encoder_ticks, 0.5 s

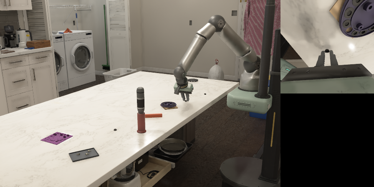R joints -52 40 1 105 -25 60 -27, 363 294 33, 6 -50 -86, 99 13 0, 16. Torso joints 443. Base. Camera -461 1952 604, 56 -78 -28, -82 -57 -3
1461,2504,2064,3245,1762,2728,1739,16,443,0,0,2048

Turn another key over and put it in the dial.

1451,2497,2078,3190,1759,2783,1705,6,443,0,0,2048
